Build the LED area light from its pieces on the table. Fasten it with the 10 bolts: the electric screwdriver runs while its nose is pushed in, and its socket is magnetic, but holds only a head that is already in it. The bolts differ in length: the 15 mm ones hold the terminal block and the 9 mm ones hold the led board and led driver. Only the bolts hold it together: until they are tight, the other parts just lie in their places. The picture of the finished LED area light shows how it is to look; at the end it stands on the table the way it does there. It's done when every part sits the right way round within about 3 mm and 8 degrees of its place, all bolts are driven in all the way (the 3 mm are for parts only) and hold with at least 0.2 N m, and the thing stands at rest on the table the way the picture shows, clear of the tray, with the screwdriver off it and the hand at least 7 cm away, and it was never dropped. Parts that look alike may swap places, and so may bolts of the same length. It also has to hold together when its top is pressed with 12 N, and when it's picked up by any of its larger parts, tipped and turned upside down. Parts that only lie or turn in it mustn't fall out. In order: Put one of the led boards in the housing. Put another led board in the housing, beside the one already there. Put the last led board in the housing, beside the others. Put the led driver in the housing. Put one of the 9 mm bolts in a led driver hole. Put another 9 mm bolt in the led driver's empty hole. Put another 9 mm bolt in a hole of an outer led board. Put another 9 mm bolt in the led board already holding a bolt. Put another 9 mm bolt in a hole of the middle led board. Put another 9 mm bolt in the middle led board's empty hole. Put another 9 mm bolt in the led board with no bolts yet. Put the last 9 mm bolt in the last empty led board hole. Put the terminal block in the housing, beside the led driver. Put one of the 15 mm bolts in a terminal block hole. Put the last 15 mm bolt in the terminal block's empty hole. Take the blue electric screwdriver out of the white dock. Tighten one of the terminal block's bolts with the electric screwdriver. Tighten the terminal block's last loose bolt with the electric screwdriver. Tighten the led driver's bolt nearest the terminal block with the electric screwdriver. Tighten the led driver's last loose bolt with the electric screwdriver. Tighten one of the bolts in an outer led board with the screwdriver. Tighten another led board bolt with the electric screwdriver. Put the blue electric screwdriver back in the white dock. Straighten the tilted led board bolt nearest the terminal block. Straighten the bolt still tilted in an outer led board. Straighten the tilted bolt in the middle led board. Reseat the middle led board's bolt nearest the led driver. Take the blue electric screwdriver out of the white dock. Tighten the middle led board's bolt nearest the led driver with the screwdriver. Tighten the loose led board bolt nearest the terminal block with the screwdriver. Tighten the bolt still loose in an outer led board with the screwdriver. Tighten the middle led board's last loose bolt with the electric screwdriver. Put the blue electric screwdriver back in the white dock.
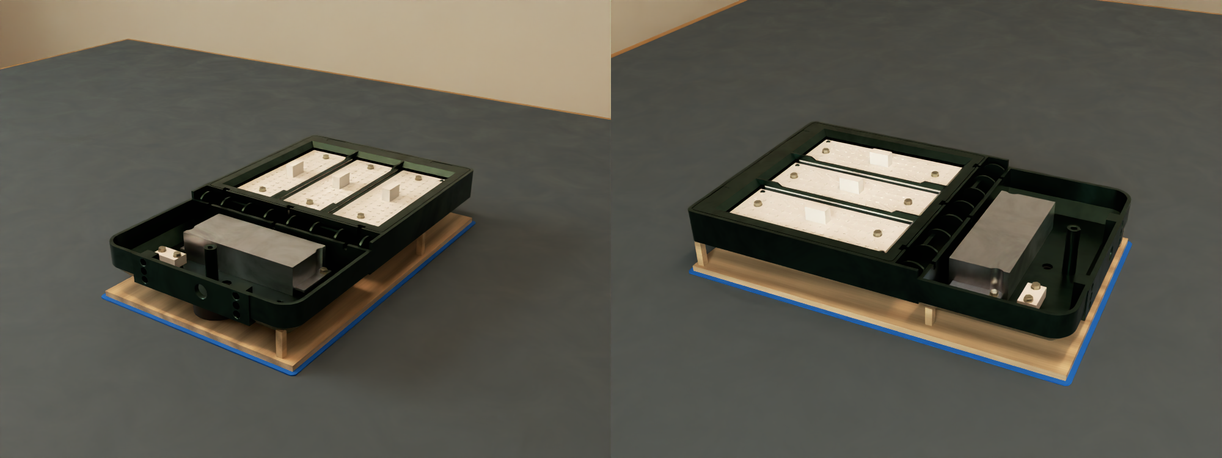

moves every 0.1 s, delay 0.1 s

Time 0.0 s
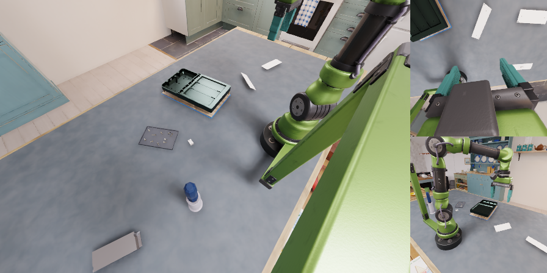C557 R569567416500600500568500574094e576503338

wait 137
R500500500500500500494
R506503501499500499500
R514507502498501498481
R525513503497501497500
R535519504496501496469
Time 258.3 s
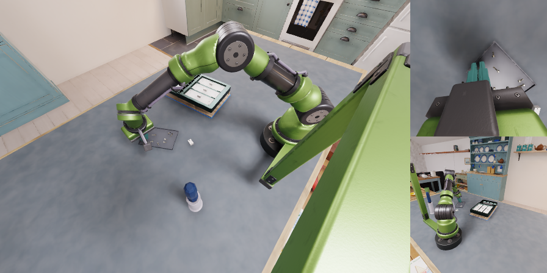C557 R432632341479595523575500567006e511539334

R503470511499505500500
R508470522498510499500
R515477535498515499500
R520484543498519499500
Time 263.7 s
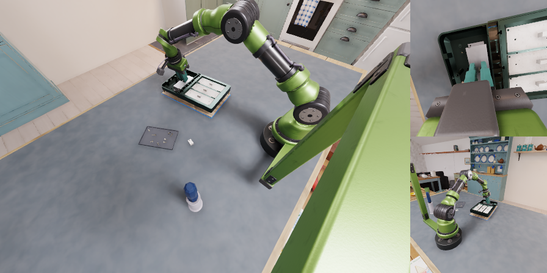C557 R472621423518595526583500444013e520538365

R500498499513500491500
R499497500519500488500
R498497500523500485500
R498495499525500484500
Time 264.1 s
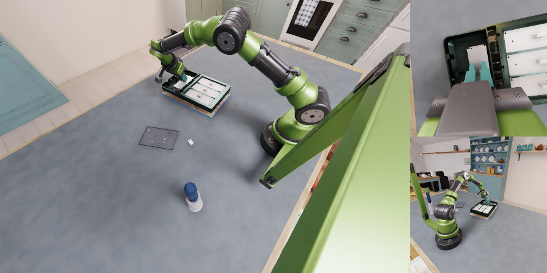C557 R471620423534580549583500444013e512544355

R499496499525500484500
R498497499525500484500
R499499499522500485500
R499500498518500488500
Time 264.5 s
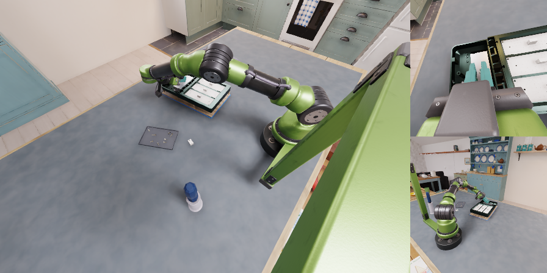C557 R471619423548553570583500444013e505555346

R500500499513500492500
R500501499508500495500
R500501499504500497500
R500501499503500498500
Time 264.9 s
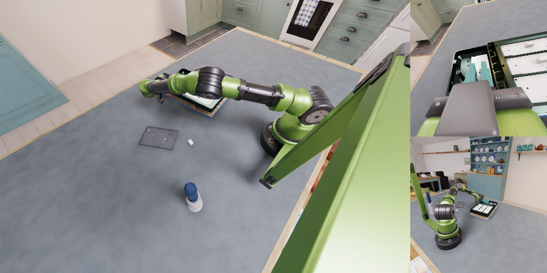C557 R471619422553534578583500444013e501567341

R500500500503500498500
R501501500503500498500
R501501500502500499487
hold
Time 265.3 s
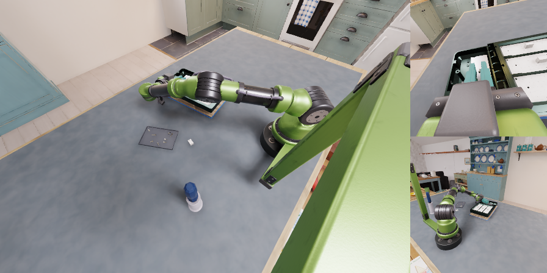C557 R471619422554529579583500444013e500569340

hold
hold
hold
hold
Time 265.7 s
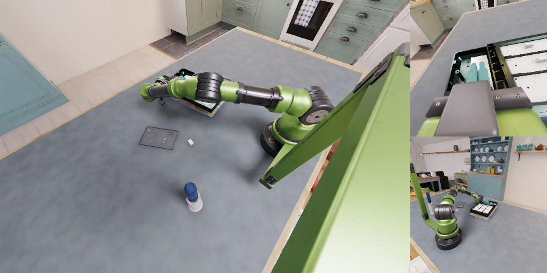C557 R471619422554529579583500444006e500569340

hold
hold
hold
hold
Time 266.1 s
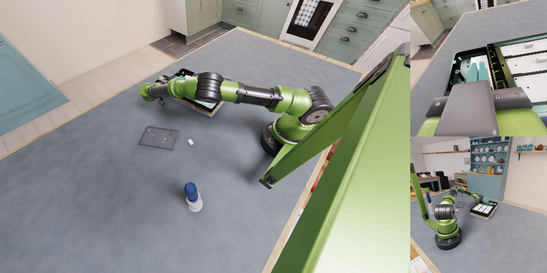C557 R471619422554529579583500444006e500569340

hold
hold
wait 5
R500498500496500502500
R500493501491500506500
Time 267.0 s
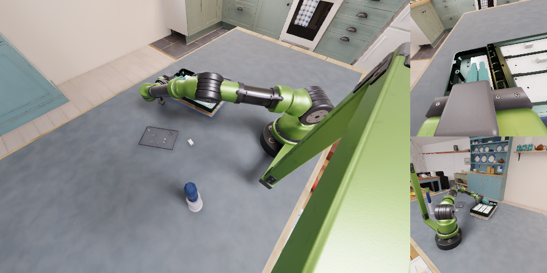C557 R471619422554530579583500444006e500569340

R501489502485500510500
R502489503479500514500
R503491505475500516500
R505494508474500517500
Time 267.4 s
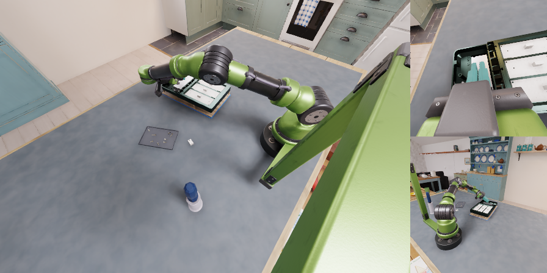C557 R472615423544562565583500444006e507550347

R506498512473500517500
R507500516473500517500
R507500519474500517500
R506500519474500518500
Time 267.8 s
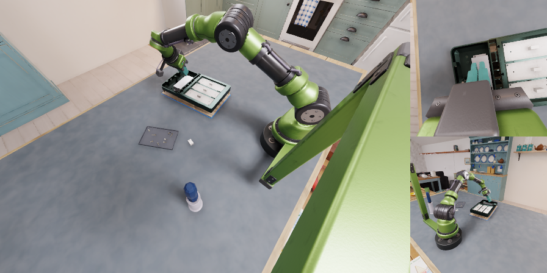C557 R474614429527588539583499444006e515540358

R507501519474500517500
R508502519475500517500
R507506516479500514500
R505511510485500510500
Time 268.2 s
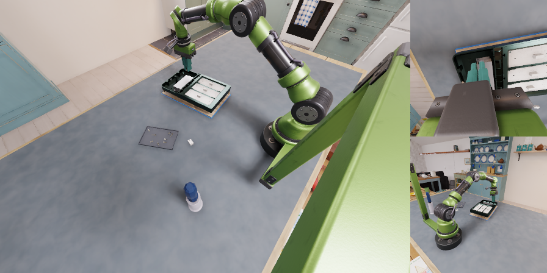C557 R477615437500600500583500444006e529542381

R502514504491500506500
R500515500
R499514499
R499513500
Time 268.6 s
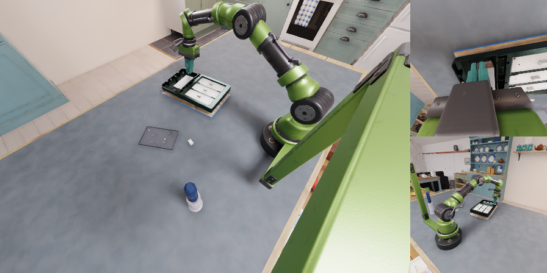C557 R478621438495600492583500444006e530546385

R499509501
hold
hold
hold
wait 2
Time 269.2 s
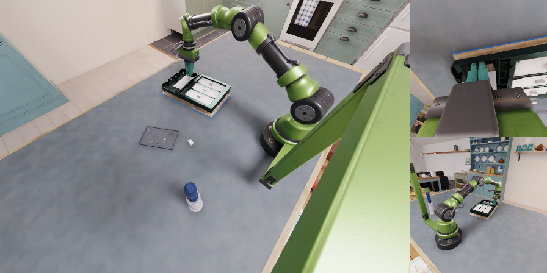C557 R478623438495600493583500444006e530547385

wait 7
R500501500
R500503499
R500505499
R500504499
R501503499
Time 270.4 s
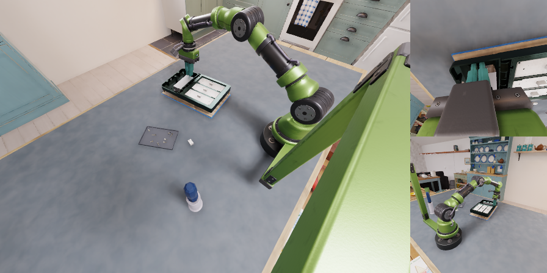C557 R477625438495600493583500444006e530547385

R501502499
R501502500
hold
R500502500
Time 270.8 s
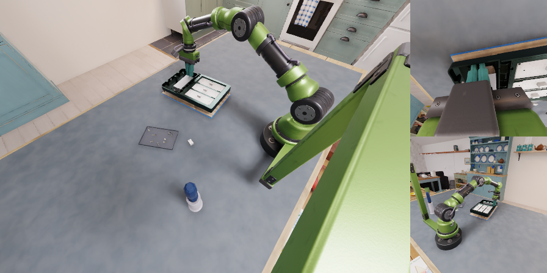C557 R478626438495600493583500444006e530547385

R500503500
R500504500
R500505500
R500500500
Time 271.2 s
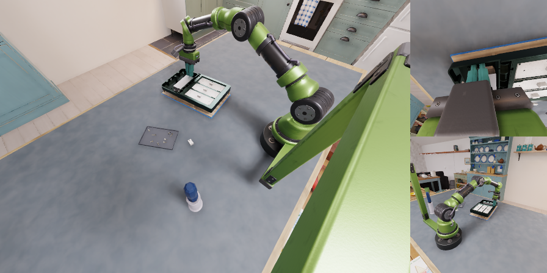C557 R478626438495600493583500444006e530547385

hold
hold
hold
hold
hold
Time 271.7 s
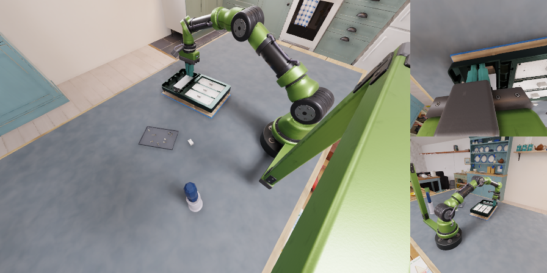C557 R478626438495600493583500444006e530547385

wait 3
R500501499
hold
R501501499
hold
R500500501
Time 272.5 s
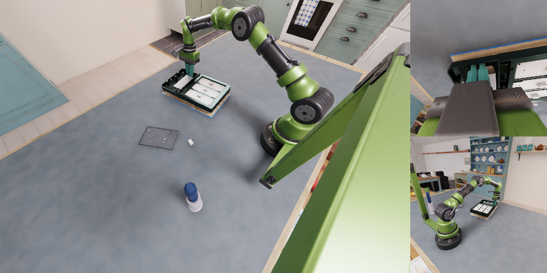C557 R478626438495600493583500444006e530546385

hold
R499501501
hold
R499501500
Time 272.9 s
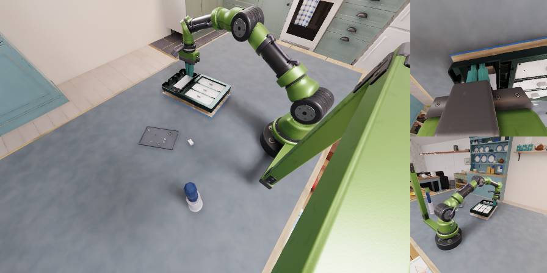C557 R478626438495600493583500444006e530547385

hold
R500501499
hold
R501501499
hold
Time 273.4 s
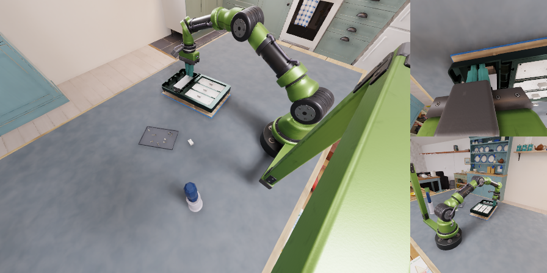C557 R478626438495600493583500444006e529547385

R501501500
hold
R501502499
hold
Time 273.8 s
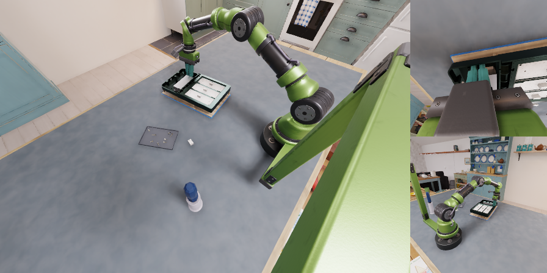C557 R478626438495600493583500444006e530547385

R501502499
hold
hold
hold
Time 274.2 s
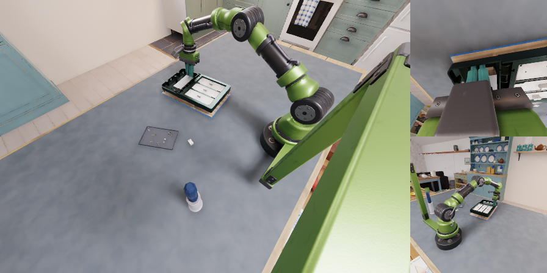C557 R478627438495600493583501444006e530547385

hold
hold
hold
hold
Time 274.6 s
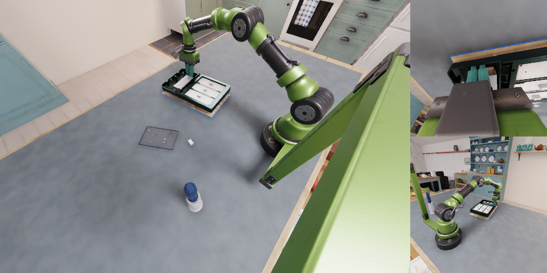C557 R478627438495600493583501444006e530547385

hold
hold
hold
hold
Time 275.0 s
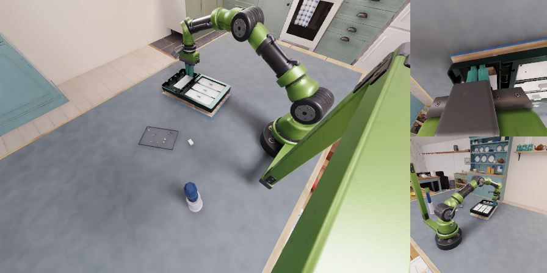C557 R478627438495600493583501444006e530547385

R500500499
R500500499499500500515
R500500499499500500504
hold
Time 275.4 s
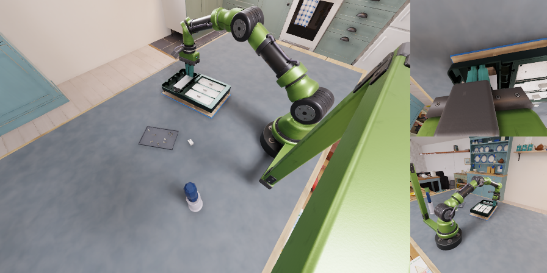C557 R478627438495600493583500444007e530547386

hold
hold
hold
hold
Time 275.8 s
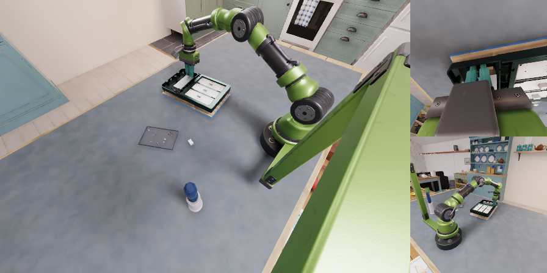C557 R478627438495600492583500444010e530547386

hold
hold
hold
hold
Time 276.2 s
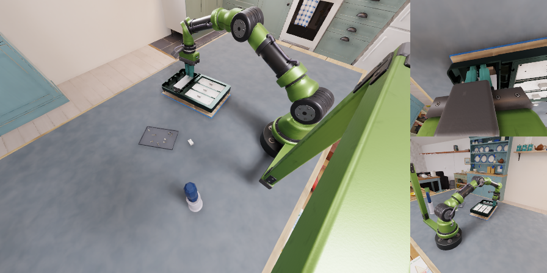C557 R478627438495600492583500444010e530547386

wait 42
R501496500
R501491500
R501483501
R501476501501500500505
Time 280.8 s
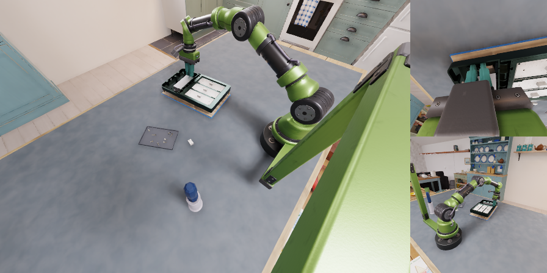C557 R478625438495600492583500444010e530546385

R495476490502495501500
R487482475504489502504
R480490462506483503500
R478495456508481504505
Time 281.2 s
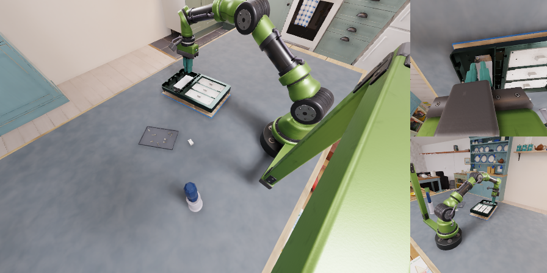C557 R476616433494600495587503451011e531539381

R476497453509480504500
R475497451509480503500
R475498451509480503500
R476498451509480502500
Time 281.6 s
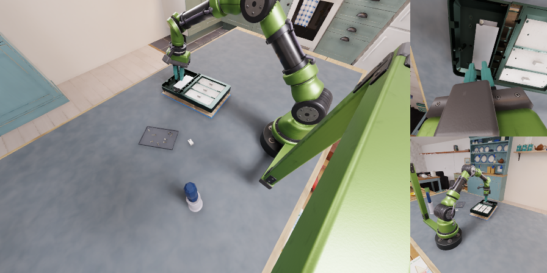C557 R464614411488599507598513483016e530527365

R476500452509480502500
R475504453510480501500
R476505454510481501500
R476504453510481500500
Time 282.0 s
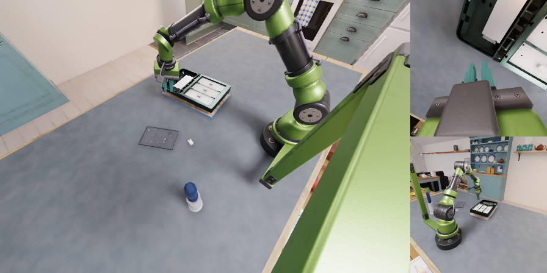C557 R454614393483597515598516511016e528524356

R476505453511481500500
R476509452511481499500
R477511453511482499500
R477511454511482499500
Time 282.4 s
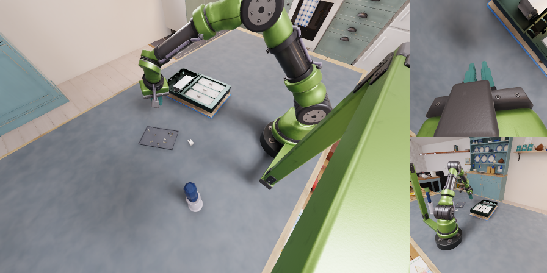C557 R444617373477594525591511540016e523525345

R480513461510485499500
R484517469508488498500e486515483
R489518482505492499500
R494517492
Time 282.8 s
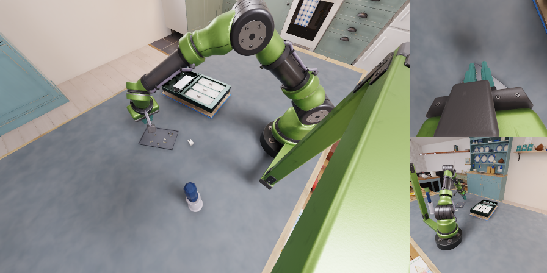C557 R435623356473591533580501561016e517531334

R498511498
R500505500500500500500
hold
hold
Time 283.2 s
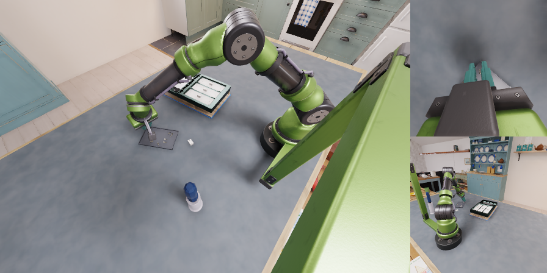C557 R433628354472590534578500563016e514534333

R500499500
hold
hold
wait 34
R501502499
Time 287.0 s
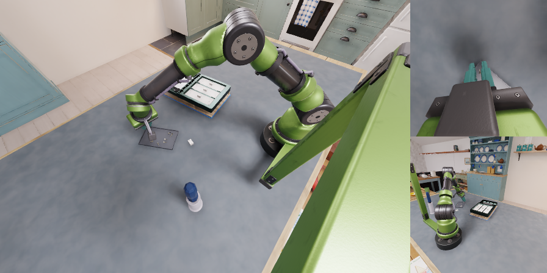C557 R433628354472590534578500563016e515534333

R503507497
R503510496
R501509497
R500506498
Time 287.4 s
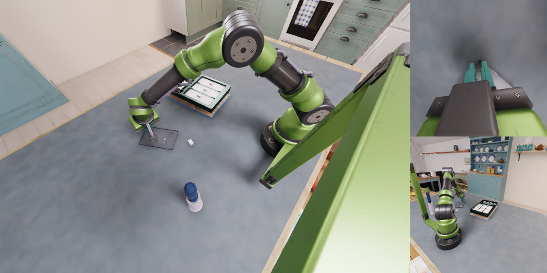C557 R434631353473590534578500563016e514534332

R500503499
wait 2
R500500500500500500494
hold
R500500500500500500494
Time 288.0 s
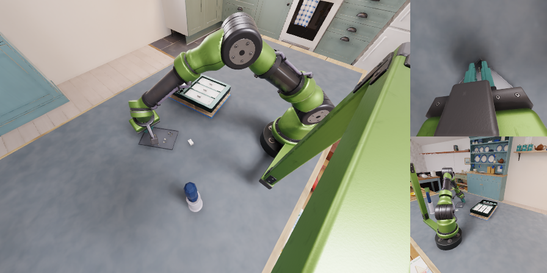C557 R434632352472590534578500563016e514535332

hold
R500500500500500500497
hold
hold
hold
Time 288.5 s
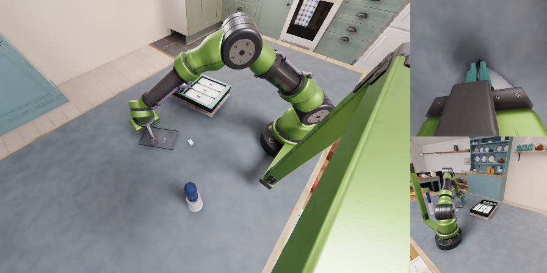C557 R434632352472590534578500563007e514535332

R500500500500500500497
hold
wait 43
R500495500
R500486500
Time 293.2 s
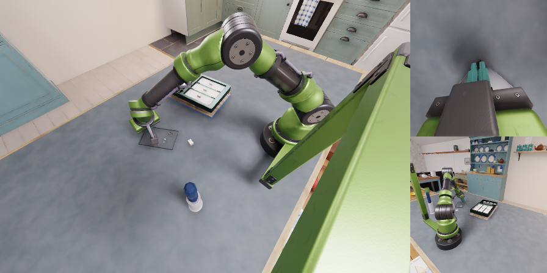C557 R434632352472590534578500563006e514535332

R502477505500503500500
R505471514499506500500
R511473526497512499500
R517482537496518498500
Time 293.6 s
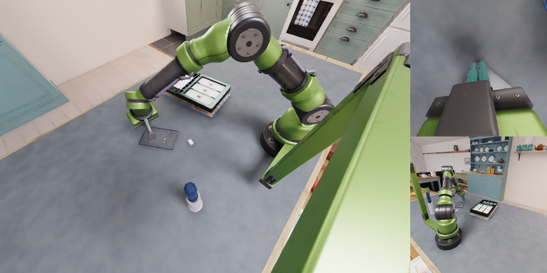C557 R436621356475590534581501558006e518530335

R521489544497522498500
R523492547497523499500
R523492548498523499500
R523492548499523498500
